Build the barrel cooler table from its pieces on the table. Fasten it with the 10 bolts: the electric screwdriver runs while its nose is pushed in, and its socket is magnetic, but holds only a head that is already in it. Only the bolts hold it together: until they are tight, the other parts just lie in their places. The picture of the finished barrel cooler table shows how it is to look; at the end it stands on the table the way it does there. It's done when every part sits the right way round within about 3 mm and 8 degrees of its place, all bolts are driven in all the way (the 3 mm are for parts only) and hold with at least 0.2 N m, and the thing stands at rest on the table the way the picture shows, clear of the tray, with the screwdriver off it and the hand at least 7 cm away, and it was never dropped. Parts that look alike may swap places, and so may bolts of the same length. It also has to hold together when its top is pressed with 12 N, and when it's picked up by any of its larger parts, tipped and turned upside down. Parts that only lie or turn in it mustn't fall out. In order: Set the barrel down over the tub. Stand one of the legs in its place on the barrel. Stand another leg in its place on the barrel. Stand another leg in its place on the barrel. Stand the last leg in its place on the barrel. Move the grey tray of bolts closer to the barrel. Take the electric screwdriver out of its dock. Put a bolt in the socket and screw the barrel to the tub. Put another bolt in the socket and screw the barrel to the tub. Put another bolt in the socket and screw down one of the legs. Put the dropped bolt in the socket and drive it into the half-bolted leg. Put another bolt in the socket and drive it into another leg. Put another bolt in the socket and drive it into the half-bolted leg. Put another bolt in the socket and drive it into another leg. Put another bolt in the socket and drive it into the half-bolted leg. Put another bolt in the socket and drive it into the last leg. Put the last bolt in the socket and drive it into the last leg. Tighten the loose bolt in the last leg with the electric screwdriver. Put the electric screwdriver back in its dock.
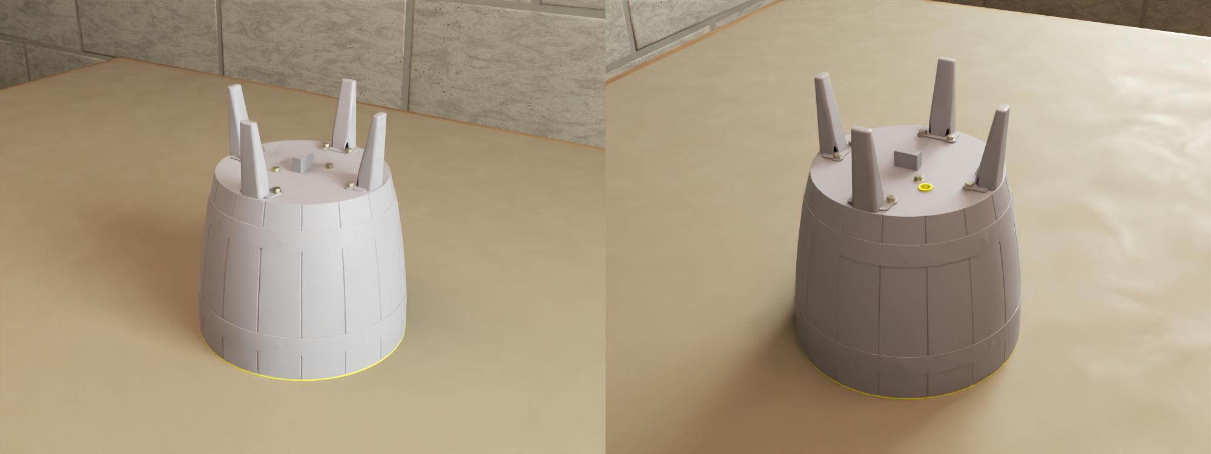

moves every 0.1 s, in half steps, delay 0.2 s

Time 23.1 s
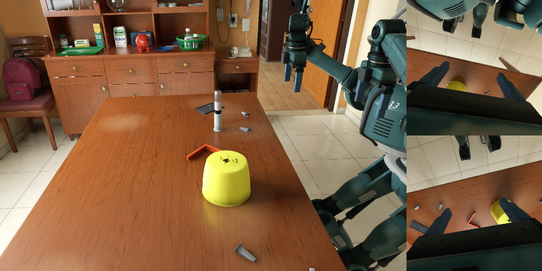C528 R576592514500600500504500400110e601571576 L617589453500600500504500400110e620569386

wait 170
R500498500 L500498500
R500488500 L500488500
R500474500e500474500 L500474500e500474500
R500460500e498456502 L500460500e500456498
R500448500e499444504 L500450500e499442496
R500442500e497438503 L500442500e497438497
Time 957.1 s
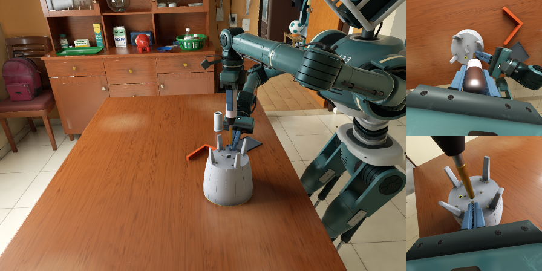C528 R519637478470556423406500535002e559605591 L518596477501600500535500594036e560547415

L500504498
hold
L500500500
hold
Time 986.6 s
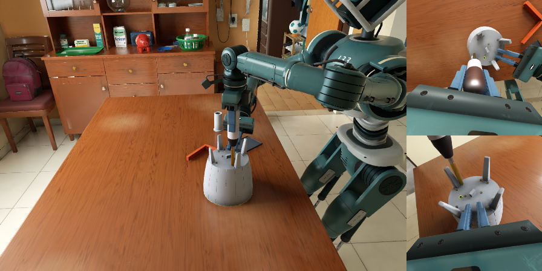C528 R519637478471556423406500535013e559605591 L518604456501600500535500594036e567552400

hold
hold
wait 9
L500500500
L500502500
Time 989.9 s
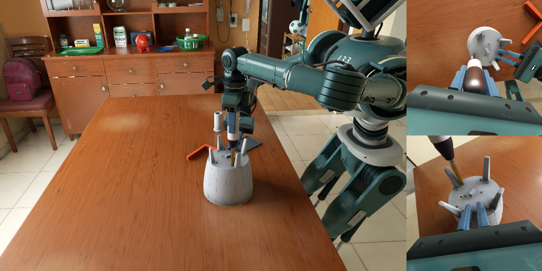C528 R519637478471556423406499535013e559605591 L518605456500600500535500594036e567553399

hold
L500506500
L500502500
L500498500
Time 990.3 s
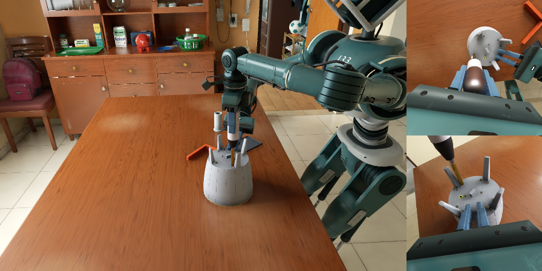C528 R519637478471556423406499535013e559605591 L518605456500600500535500594036e567553399

L500498500
hold
hold
hold
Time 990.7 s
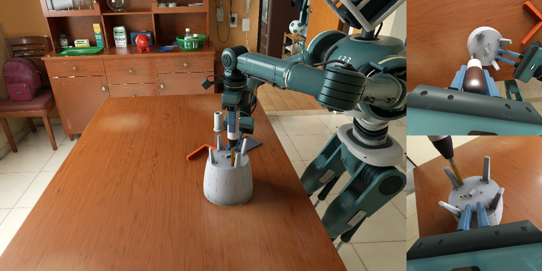C528 R519637478471556423406500535013e559605591 L518605456500600500535500594036e567553399

hold
hold
hold
hold
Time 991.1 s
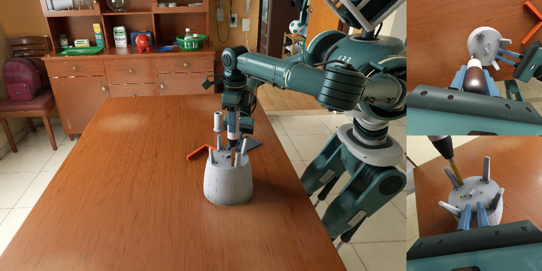C528 R519637478471556423406500535013e559605591 L518605456500600500535500594036e567553399

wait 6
L500498500
L498492500
L498484500
L498470500
L498460502
L497462505
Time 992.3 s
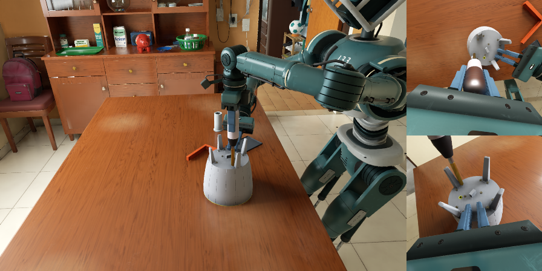C528 R519637478471556423406500535013e559605591 L518603455501600500535500594036e567553400

L497468503
L496476499
L500486498e502488502
hold
